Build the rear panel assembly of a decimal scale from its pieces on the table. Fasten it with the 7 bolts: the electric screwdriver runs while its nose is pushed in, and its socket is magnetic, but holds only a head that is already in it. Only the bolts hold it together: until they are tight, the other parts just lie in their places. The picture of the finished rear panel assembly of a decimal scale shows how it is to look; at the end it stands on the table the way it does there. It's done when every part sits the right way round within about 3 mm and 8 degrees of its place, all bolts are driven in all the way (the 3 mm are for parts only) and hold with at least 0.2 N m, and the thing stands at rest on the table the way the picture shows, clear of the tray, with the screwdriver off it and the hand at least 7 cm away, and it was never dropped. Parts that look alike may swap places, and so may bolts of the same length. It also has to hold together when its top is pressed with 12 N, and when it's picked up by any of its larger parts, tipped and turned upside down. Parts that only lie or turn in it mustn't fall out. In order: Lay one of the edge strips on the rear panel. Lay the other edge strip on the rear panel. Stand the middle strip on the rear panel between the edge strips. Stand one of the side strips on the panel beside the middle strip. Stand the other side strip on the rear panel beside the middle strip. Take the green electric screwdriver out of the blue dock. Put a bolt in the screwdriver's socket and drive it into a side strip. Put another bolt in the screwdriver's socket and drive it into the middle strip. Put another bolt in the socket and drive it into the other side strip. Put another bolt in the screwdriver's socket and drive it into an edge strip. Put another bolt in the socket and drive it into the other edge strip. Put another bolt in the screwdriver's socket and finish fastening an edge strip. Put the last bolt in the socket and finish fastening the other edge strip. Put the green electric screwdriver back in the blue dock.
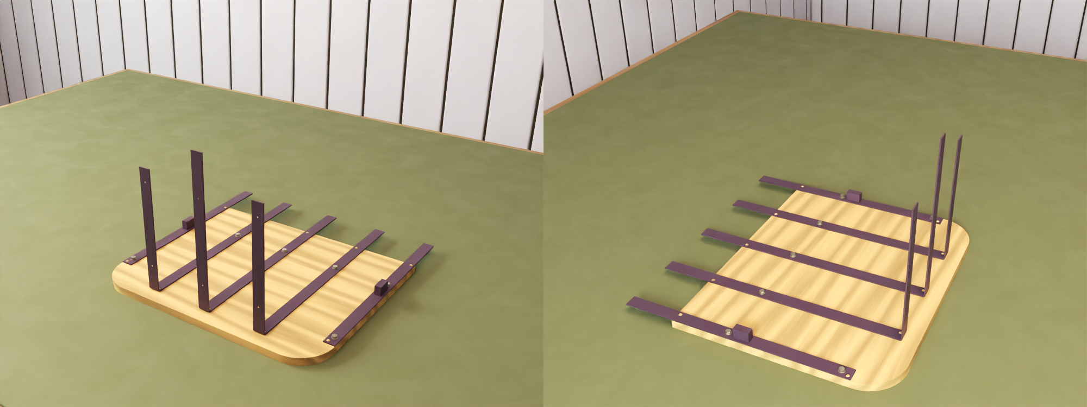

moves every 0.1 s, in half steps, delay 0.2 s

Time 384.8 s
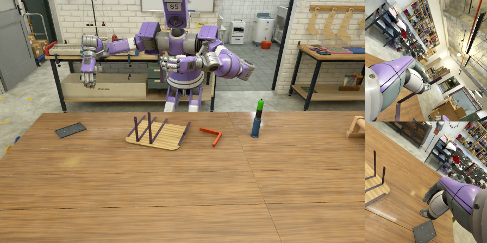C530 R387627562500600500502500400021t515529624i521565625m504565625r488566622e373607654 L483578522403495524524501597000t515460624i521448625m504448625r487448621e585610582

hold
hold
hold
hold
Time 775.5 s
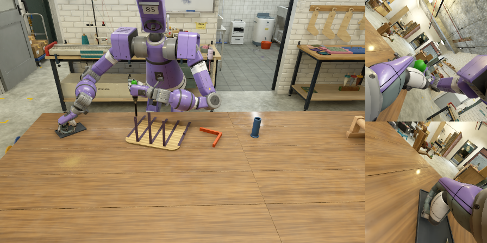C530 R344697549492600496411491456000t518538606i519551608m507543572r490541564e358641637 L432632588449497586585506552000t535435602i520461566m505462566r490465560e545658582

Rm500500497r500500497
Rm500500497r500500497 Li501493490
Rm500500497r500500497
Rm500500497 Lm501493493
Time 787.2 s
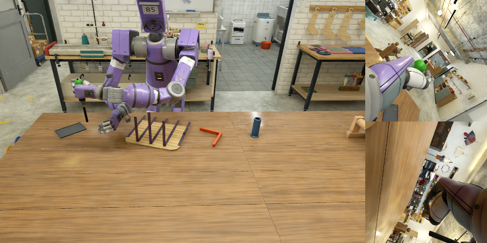C530 R401667513412525459541495409000t517538606i519551608m507544564r489542557e386662611 L378612533435498576576503565000t535435602i520461566m505462566r491464560e493629545

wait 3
Li500492491
hold
hold
R501498501500496500500 Lm501493493r499491493
R503498506500490500500
R503498511500484500500
R500498514500478500500
R498496516499474499500 Li501492491
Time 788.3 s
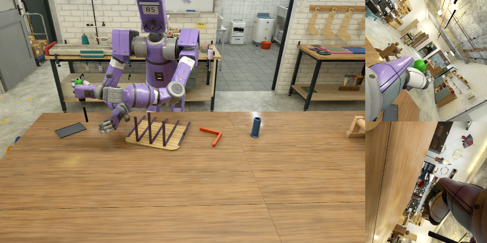C530 R401667513414525455545495411000t517538606i519551608m507544564r489542557e385661612 L378612533435498576576503565000t535435602i520461566m506462566r490465560e493629545

R498496516499472499500 Lm500493493
R500498517499472499500
R500496517499472499500 Lm499493493
R498496516500472500500
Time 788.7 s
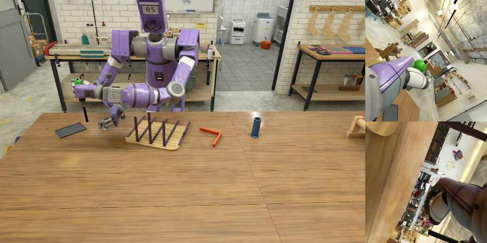C530 R402667516424525440561494421000t517538606i519551608m507544564r489542557e375657619 L378612533435498576576503565000t535435602i520461566m506462566r490465560e493629545

R498496516500472500500
R500498517499472499500e452454522
R500498514499474499500
R500498511499478499500
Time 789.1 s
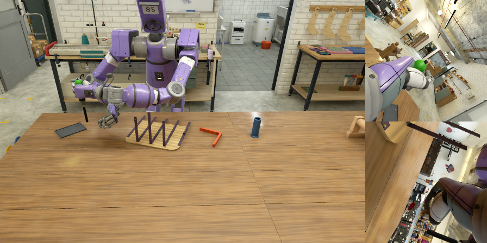C530 R402666519439525425576493435000t517538606i519551608m507544564r489542557e364649625 L378612533435498576576503565000t535435602i520461566m505462566r490465560e493629545

R498498510500482500500 Lm500492494
R500498508500488500500
R500498506500492500500
hold
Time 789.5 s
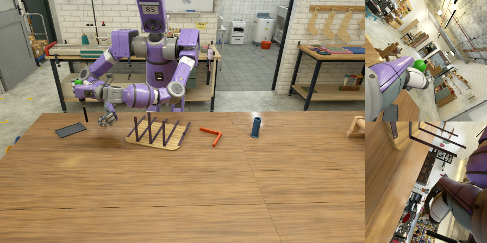C530 R403665521451525417585493448000t517538606i519551608m507544564r489542557e357641628 L378612533435498576576503565000t535435602i520461566m505462566r490465560e493629545

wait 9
Li502492491
hold
hold
Li501492491r498491493
hold
Lm500493493
hold
hold
Lr500491494
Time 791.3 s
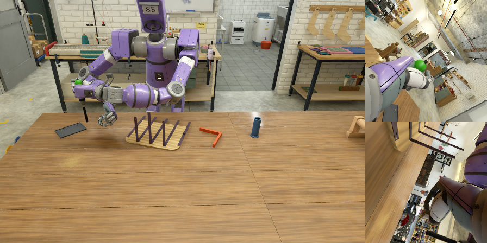C530 R403665522453525415586493450000t517538606i519551608m507544564r489542557e356639629 L378612533435498576576503565000t535435602i521461566m505462566r490465560e493629545

hold
Li500492491
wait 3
Rt501504498i501494496 Li501492491
Rt502508496i502491494
Rt502510495i502490492
Rt502511494i503489491r500501500 Lr499491493
Rm500501499
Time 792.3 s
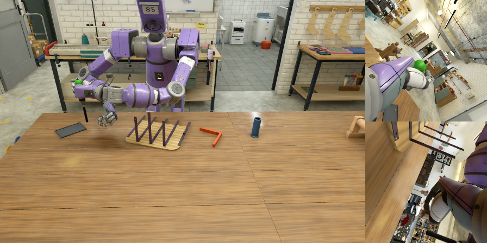C530 R403665522453525415586493450000t517538606i519550608m507544564r489542557e356639629 L378612533435498576576503565000t535435602i520461566m505462566r490464560e493629545

Rr500501499 Lm500492494
hold
hold
hold
hold
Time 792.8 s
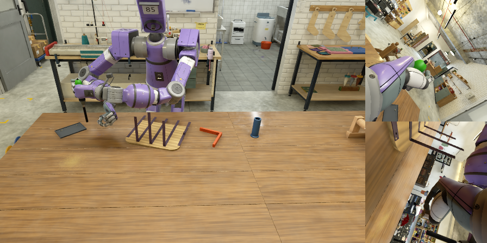C530 R403665522453525415586493450000t517538606i519550608m507545563r489544556e356639629 L378612533435498576576503565000t535435602i520461566m505462566r490465560e493629545

R499500499
R489498497494500503500
R479496495489500505500
R472496497487500507500
R468494495486500508500
R468494492486500508500
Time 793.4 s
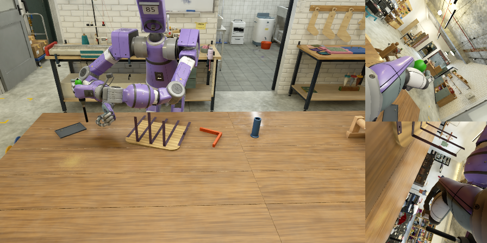C530 R400664521452519414586492450000t517538606i519550608m507545563r489544556e356640631 L378612533435498576576503565000t535435602i520461566m505462566r490465560e493629545

R468494492486502508500
R468494492486502508500e504504513
R469494494486500508500 Li502492491
R475492497490500507500
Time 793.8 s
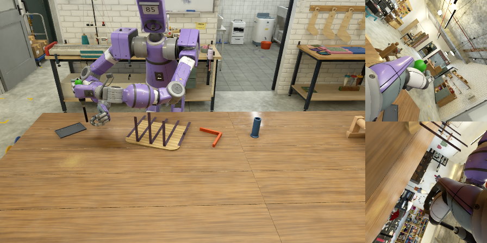C530 R393663519451508413587492451000t517538606i519550608m507545563r489544556e357641634 L378612533435498576576503565000t535435602i520461566m505462566r490465560e493629545

R484490498493500504500
R492490497 Lr500491494
R499494499
R500494500 Li501492491
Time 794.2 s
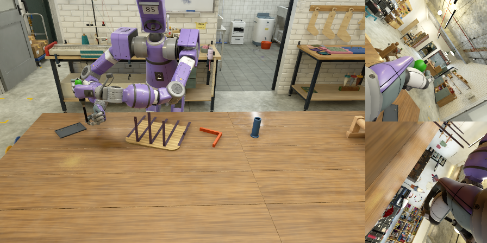C530 R388661518451500413587493451000t517538606i519550608m507545563r489544556e357640636 L378612533435498576576503565000t535435602i521461566m506462566r490465560e493629545

R500494500
R499496499 Li500492491
R497496497
R499496496
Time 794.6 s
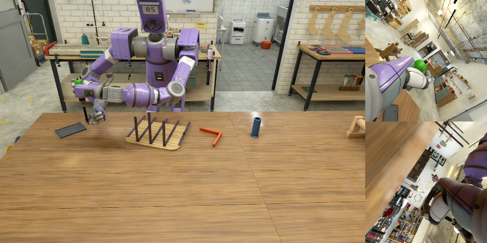C530 R388660518451500413587493451000t518538606i519550608m507545563r489544556e357640636 L378612533435499576576503565000t535435602i521461566m506462566r491465560e493628545

Lr499491494
R500498497 Lm500493493
R497498497
R497498497
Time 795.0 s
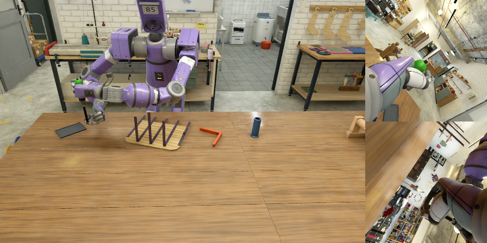C530 R387660518451500413587493451000t519538606i519550608m507545563r489544556e357640636 L378612533435499576576502565000t535435602i520461566m506462566r491464560e493628545

R497498497 Lr499491493
hold
hold
Rt499511495
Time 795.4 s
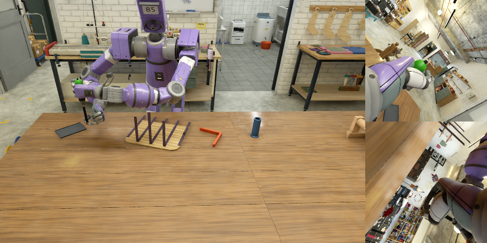C530 R387660517451500413587492451000t519538606i519550608m507545563r489544556e357640635 L378612533435499576576503565000t535435602i520461566m506462566r491464560e493628545

hold
Rt499511494
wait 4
R500500500
hold
R499500501506500497500
R500500503511500495500
R501498501517500492500 Lr498491493
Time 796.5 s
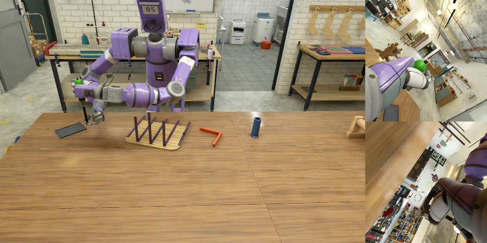C530 R387660517451499413587492451000t519538606i519550608m507545563r489544556e357640635 L378612533435499576576503565000t535435602i520461566m506462566r490464560e493628545

R501498501521500488500
R501496501523500486500
R501498501521500488500 Li501492492
R501498501513504493500
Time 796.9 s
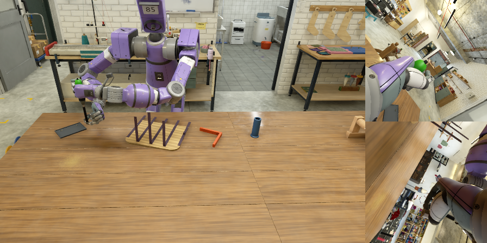C530 R387660517451512414586493450000t519538606i519550608m507545563r489544556e353635633 L378612533435499576576503565000t535435602i520461566m506462566r490465560e493628545

R501498501504512499500 Lr500491494
R500498500500520500500
R501498499500524500500 Lm500492494
R501498499503530500500
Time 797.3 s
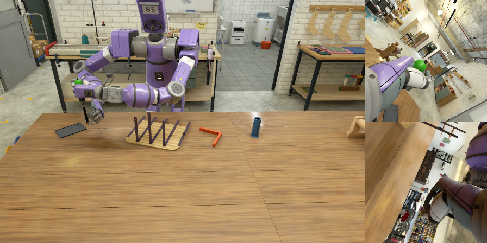C530 R387660518449524417584493446000t518538606i519550608m507545563r489544556e350631630 L378612533435499576576503565000t535435602i520461566m506462566r490465560e493628545

R501498499503532500500
R503498497500534500500
R503500497500534500500
R501500499501534501500e546548467
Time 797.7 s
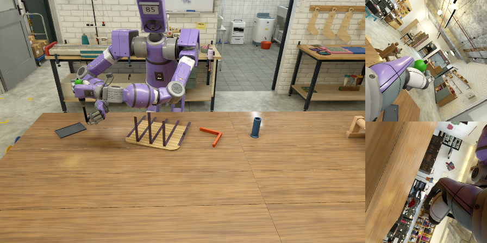C530 R387660518433524430571493430000t518538606i519550608m507545563r489544556e355639626 L378612533435499576576503565000t535435602i520461566m506462566r490464560e493628545

R501500499501534501500t499511494
R500500497500534500500
R503500497501534499500
R501498499503534500500 Li501492491r499491493
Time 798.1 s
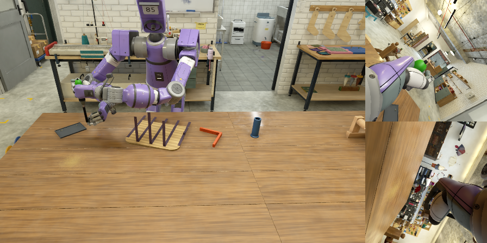C530 R386660518418524449552494415000t518538606i519550608m507545563r489544556e365649620 L378612533435498576576503565000t535435602i520461566m506462566r490464560e493629545

R500498497501534501500 Lm499493493
R500500497501534501500i503488491
R500500497500534500500
R501500499500534500500
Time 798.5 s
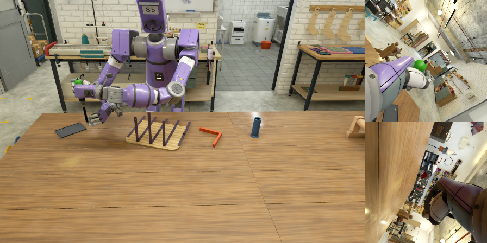C530 R386660519408525471528495404000t517539606i519551608m507545563r489544556e377657613 L378612533435499576576503565000t535435602i520461566m505462566r490464560e493629545

R501498499500532500500e545506460
R501498499503526500500
R501498499503520500500
R501500499500512500500t501510494 Lm500492494
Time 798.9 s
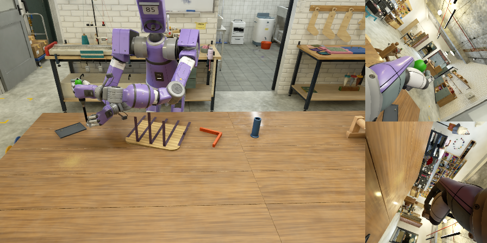C530 R386660519403525495504495400000t516539606i519550608m507545563r489544556e388661604 L378612533435498576576503565000t535435602i520461566m505462566r490464560e493629545

hold
hold
hold
Lm501493493
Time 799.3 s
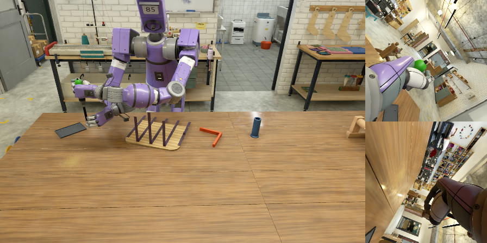C530 R386660519403525504494496400000t516539606i519550608m507545563r489544556e392661600 L378612533435499576576503565000t535435602i520461566m505462566r490464560e493628545

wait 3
L500500500500496500500
L497500497500490500500
L493500496500480500500
Ri503489492 L492500494499472499500m499492494r500491493
L492500494497468500500
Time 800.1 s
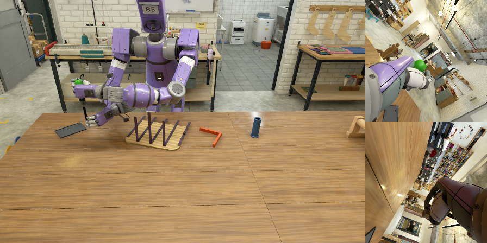C530 R386660519403525504495496400000t516539606i519550608m507545563r489544556e392661601 L377612533433499574574503567000t535435602i520461566m506462566r490465560e494629545

Rt502511494 L489498494499468501500
L487496496500470500500e515392455
L490496493500468500500
L495498486500466500500e483374474
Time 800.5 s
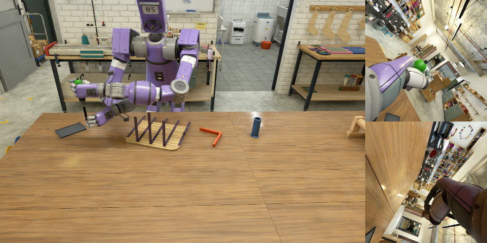C530 R386660519403525504494496400000t516539606i519550608m507545563r489544556e392661601 L374612531418499558557504582000t535435602i520461566m505462566r491464560e499623541

L495500486500470500500
L494500491500478497500r499491493
hold
hold
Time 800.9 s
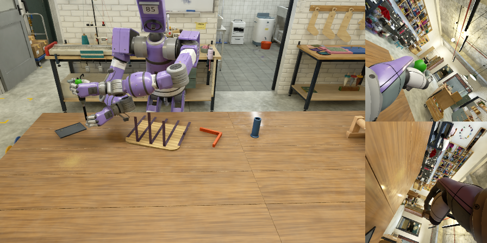C530 R386660519403525504495496400000t516539606i519550608m507545563r489544556e392661601 L373612528408498538538505592000t535435602i520461566m505462566r491465560e498601535

hold
Lm501493493
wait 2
Rt501510495i502490493 Lr499491494
Rt501508496i502492494
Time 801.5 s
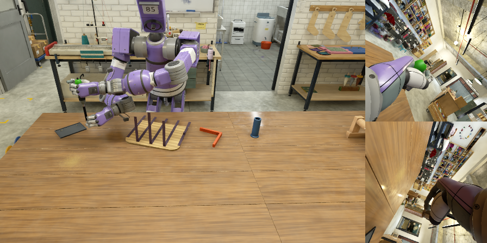C530 R386660519403525504495496400000t516539606i519550608m507545563r489544556e392661601 L372612528406499534534505594000t535435602i520461566m506462566r491465560e497598535

Rt501506497i501493495
Rt501505497i501494495
Rt502504498i500495496 Lm500492494
R500502500t502504499i498497498r500499501
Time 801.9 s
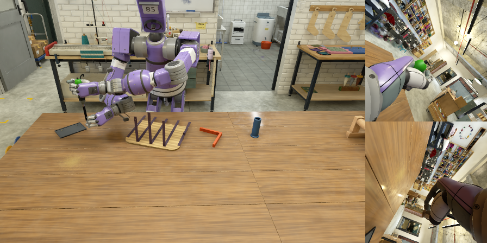C530 R386660519403525504495496400000t516539606i521550608m507545563r489544556e392661601 L372612528406499534534505594000t535435602i520461566m506462566r490464560e496598535

R500504500m500499501
R500504500t502503499 L500500500
R500506500m500499502r500500501
R500514500r501500502 Lm499493493
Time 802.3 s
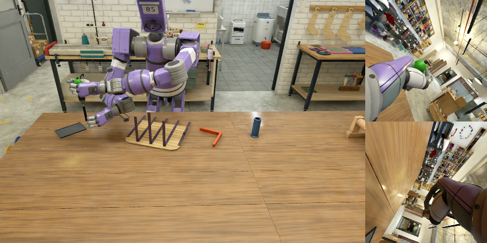C530 R386661520403525504495496400000t516540606i520549608m507545563r489543556e392661601 L372612528406500534534505594000t535435602i520461566m506462566r490464560e496598535

R500520500m500500502r501499502
R500514500t502502500i500500499m500500502r500499502 Li501493491
Rm500500503r500499502
Rr500499502
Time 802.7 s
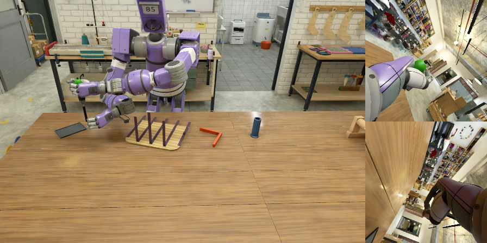C530 R386663520403525504494496400000t516540606i520549608m507544565r490542558e392661602 L372612528406499534534504594000t535435602i520461566m505462566r490464560e496598535

Rt501502499i500498498
hold
Rr500501499 Lm500492494
Rm500500499
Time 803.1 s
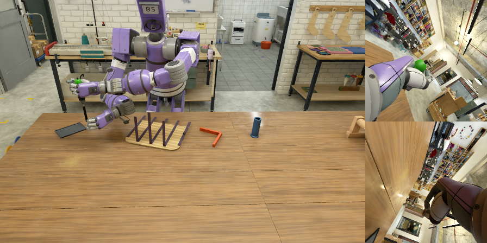C530 R386664520403525504495496400000t516541606i519550608m507544568r490541561e392661602 L372612528406499534534504594000t535435602i520461566m505462566r490464560e496598535

hold
hold
hold
Lm501493493
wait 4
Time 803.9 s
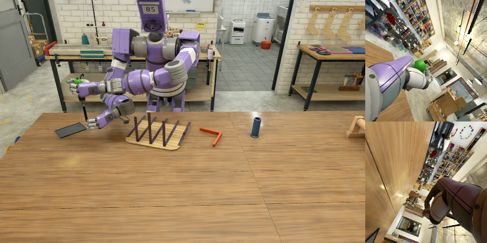C530 R386664520403525504495496400000t516541606i519550608m507544567r490542560e392661602 L372612528406499534534504594000t535435602i520461566m506462566r490465560e496598535

Lr498491493
hold
Li501492491m500492494
hold
Lr499491493
hold
Lr500491493
Lm499492493
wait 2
Lr499491494
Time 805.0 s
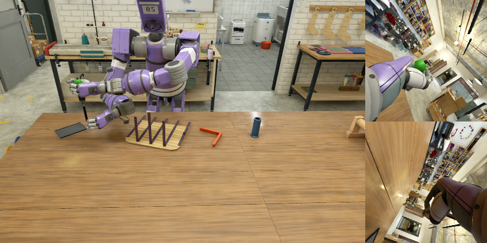C530 R386664520403525504495496400000t516541606i519550608m507544567r490542560e392661602 L372612528406499534534504594000t535435602i520461566m505462566r490465560e496598535

hold
hold
hold
Lm500492494
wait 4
Lm501492493
hold
hold
hold
Li500492491
hold
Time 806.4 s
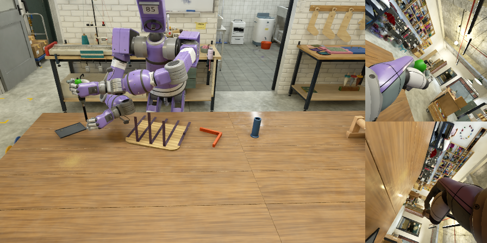C530 R386664520403525504495496400000t516541606i519550608m507544567r490542560e392661602 L372612528406499534534504594000t535435602i520461566m506462566r490464560e496598535

hold
Lm499492493
Rt502503499i501497498e493498496
Rm500500499r500500499e483490488
R501500499m500500498r500501498e475484483
R508504503499500499500t501503498m500501498r500501498e482486484 L503492497i501492491
R530512510499498496500m500501498 L510480493
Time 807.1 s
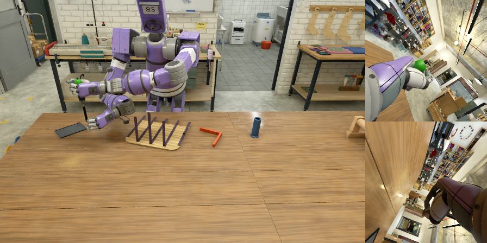C530 R386664520403524504495496400000t517541606i520550608m507544567r490542559e391660601 L372612528406499534534504594000t535435602i520461566m505462566r490464560e496598535

R551518521496498490500r500500499 L526470483497502500500
R566526542492496483500e545532540 L550474471494506500500e552496491
R571530559488494476500 L570486457494510500500
R568532570485492470500 L586498451496512501500m501492494
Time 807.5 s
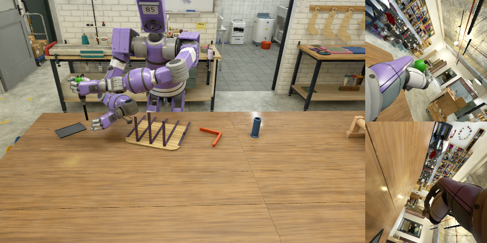C530 R392666522404528503495494400000t517541606i520550608m507545564r490543557e391660600 L374608526406499535534505594000t535435602i520461566m505462566r490464560e499596534

R558528569484492471500e526524578 L584506452494512503500
R546524559488494476500e527520577 L571512459494510500500
R537520550489496480500 L561514463496506499500
R533518549489496480500 L560514464497504500500i502492492
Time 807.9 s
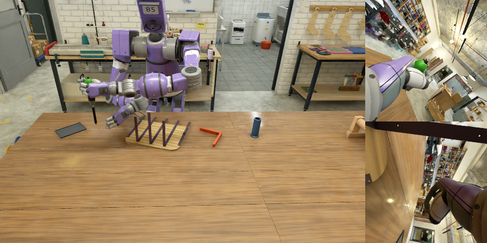C530 R406673535412546493499484401000t517541606i520550608m507545564r490543557e398667615 L391607517409499542541509591000t535435602i520461566m506462566r490464560e516609535

R542520554488494479500 L576516463496506501500
R551520562486490474500 L590516463494508503500
R560518562485490473500 L601516466496506504500
R561512558485490476500e499496551 L601514472497506503500m499493493
